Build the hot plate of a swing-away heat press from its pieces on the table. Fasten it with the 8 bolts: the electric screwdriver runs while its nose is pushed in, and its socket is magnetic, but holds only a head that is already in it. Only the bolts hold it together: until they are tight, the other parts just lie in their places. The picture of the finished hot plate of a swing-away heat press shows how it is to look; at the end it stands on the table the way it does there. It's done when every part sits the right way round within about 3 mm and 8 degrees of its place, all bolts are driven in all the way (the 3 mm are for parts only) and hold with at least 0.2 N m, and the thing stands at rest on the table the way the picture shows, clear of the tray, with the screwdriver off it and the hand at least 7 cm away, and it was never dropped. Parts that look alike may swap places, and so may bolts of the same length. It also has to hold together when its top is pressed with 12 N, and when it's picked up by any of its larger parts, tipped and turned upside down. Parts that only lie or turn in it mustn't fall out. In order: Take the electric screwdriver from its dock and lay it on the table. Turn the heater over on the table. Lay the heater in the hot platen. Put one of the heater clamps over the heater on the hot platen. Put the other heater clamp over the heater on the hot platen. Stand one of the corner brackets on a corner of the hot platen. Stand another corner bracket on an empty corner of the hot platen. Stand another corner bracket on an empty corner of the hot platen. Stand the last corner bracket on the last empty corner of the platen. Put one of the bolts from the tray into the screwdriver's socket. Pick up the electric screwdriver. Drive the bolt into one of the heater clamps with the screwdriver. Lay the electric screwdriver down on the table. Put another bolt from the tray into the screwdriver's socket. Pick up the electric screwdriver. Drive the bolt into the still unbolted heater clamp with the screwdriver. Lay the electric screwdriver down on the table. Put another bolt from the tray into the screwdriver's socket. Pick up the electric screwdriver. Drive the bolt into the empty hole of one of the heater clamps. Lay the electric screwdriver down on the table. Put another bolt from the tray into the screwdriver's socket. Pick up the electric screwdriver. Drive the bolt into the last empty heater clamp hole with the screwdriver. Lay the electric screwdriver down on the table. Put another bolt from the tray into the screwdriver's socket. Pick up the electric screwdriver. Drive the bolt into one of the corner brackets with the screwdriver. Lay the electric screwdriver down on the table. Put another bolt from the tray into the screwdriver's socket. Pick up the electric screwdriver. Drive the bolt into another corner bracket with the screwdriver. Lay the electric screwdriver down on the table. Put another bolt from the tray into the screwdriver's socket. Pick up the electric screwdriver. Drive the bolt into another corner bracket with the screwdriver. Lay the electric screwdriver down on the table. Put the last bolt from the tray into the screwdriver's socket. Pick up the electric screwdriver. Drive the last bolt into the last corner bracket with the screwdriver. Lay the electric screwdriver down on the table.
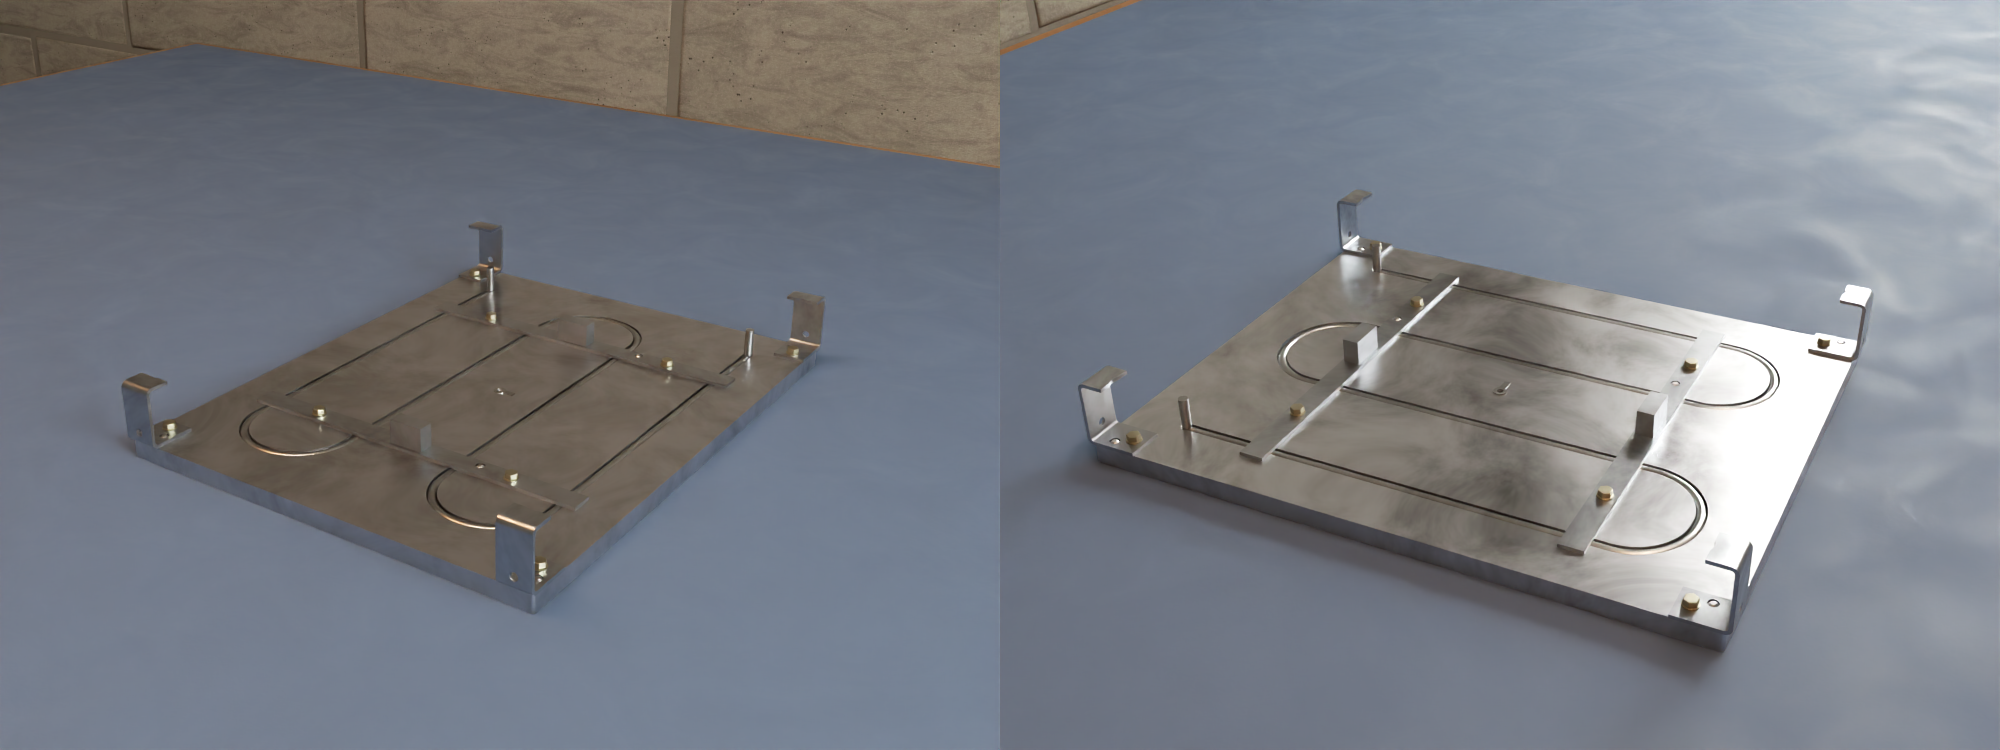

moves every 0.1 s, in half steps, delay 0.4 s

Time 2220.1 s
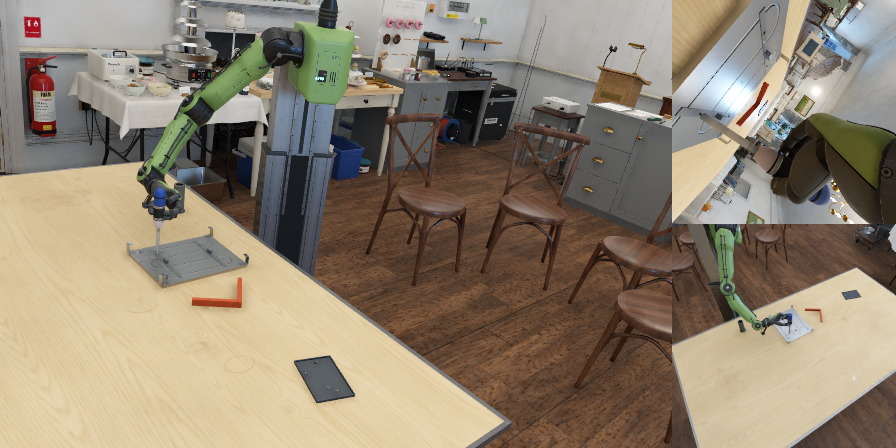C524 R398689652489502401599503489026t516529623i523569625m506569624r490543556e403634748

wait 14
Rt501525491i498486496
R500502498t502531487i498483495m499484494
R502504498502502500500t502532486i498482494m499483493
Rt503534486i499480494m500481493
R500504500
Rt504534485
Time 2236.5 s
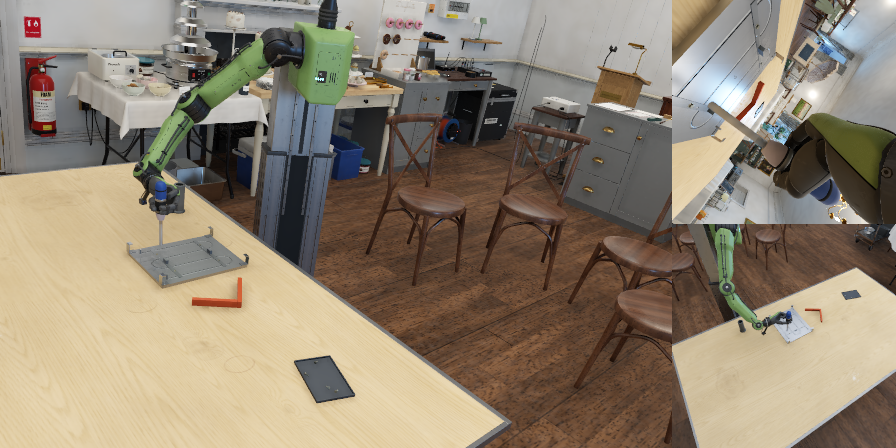C524 R398685651493502400600502493008t516537622i522561624m507559623r490543556e400632748

Ri500488496
hold
hold
Ri498488496
Rm498489494
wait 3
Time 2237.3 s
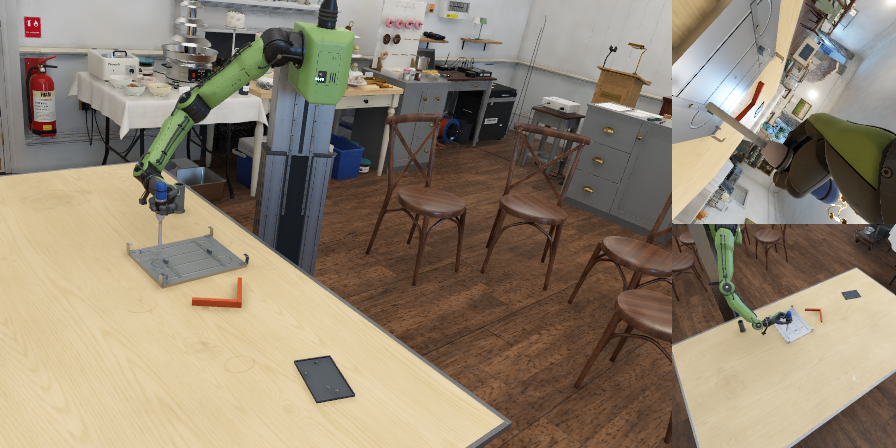C524 R398685651493502400600502493008t516537623i523560624m507559623r490543556e400632748

Rt499520492
hold
hold
hold
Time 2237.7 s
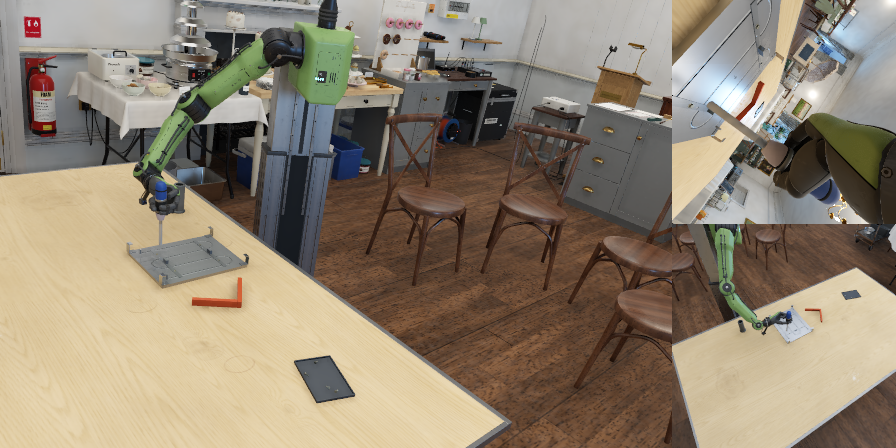C524 R398685651493502400600502493007t516537622i523560624m506559623r490543556e400632748

hold
hold
hold
hold
hold
Rt498520492
hold
hold
hold
Ri499489496m499488494
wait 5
